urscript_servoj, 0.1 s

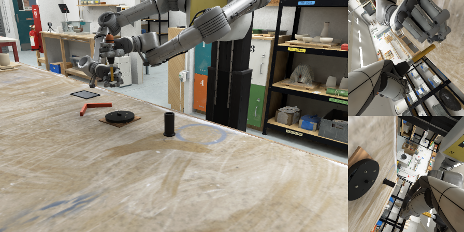R joints 52 54 -91 81 10 54 -35, 621 -116 157, 58 79 -21, -80 60 7, 0, tips 19 45 122, 20 56 123, 7 48 68, -11 47 60. L joints 73 21 -98 98 -20 -81 23, 680 -85 296, 93 37 -5, -37 93 5, 0, tips 23 -64 115, 22 -41 73, 6 -40 72, -10 -37 66. Torso joints 782. Base. Camera 1307 857 457, -69 -63 -35, -67 74 1
servoj([0.9007, 0.9429, -1.5889, 1.4084, 0.1698, 0.9400, -0.6120]) # right
rq_move(255) # right
set_thumb([0.019, 0.045, 0.122]) # right
set_index([0.020, 0.056, 0.123]) # right
set_middle([0.007, 0.048, 0.068]) # right
set_ring([-0.011, 0.047, 0.060]) # right
servoj([1.2699, 0.3727, -1.7086, 1.7168, -0.3512, -1.4149, 0.3969]) # left
rq_move(255) # left
set_thumb([0.023, -0.064, 0.115]) # left
set_index([0.022, -0.041, 0.073]) # left
set_middle([0.006, -0.040, 0.072]) # left
set_ring([-0.010, -0.037, 0.066]) # left
set_torso([0.782])
set_base([0.000, 0.000, 0.0000])

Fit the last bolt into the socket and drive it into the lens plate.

set_thumb([0.020, 0.051, 0.120]) # right
set_index([0.020, 0.051, 0.120]) # right
servoj([1.2680, 0.3699, -1.7035, 1.7170, -0.3447, -1.4226, 0.3963]) # left
set_thumb([0.024, -0.071, 0.111]) # left
set_index([0.022, -0.049, 0.061]) # left
set_middle([0.005, -0.050, 0.064]) # left
set_ring([-0.011, -0.045, 0.058]) # left
set_base([0.000, 0.000, 0.0001])
